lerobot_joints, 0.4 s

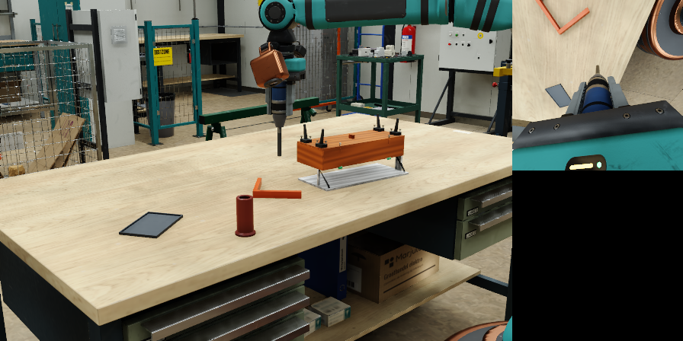R joints -37 2 90 0 87 -85, 553 381 265, -1 2 -100, -85 -53 -1, 37. Camera -587 1229 505, 80 -54 -26, -57 -82 -2
{"j1.pos": -37.5, "j2.pos": 2.5, "j3.pos": 90.2, "j4.pos": 0.4, "j5.pos": 87.1, "j6.pos": -84.8, "grip.pos": 33}

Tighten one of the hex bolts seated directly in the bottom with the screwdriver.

{"j1.pos": -28.0, "j2.pos": 0.3, "j3.pos": 91.3, "j4.pos": -0.2, "j5.pos": 88.3, "j6.pos": -76.4, "grip.pos": 24}
